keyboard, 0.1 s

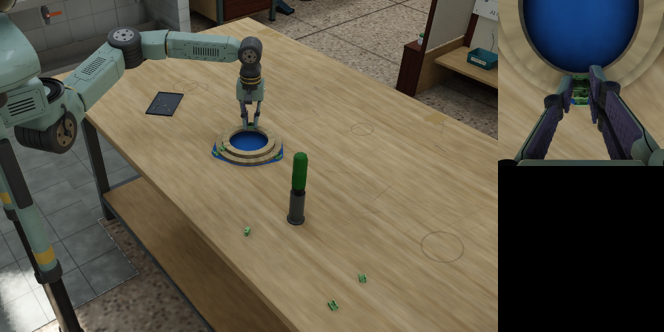R 6 882 1339, 0 100 0, -99 0 10, 19. Base. Camera 927, 0 62 78, 100 0 0

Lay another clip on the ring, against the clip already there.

> x1
